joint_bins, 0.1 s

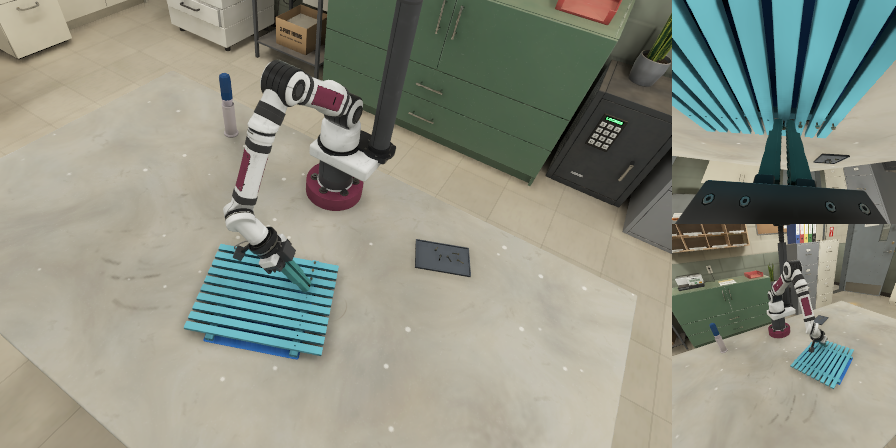R joints 0 48 106 30 60 -164, 344 136 39, -20 57 -80, -94 -34 0, 6. Camera 809 435 902, -59 -30 -75, -54 84 9

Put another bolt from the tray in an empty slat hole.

128 128 128 128 128 128 0
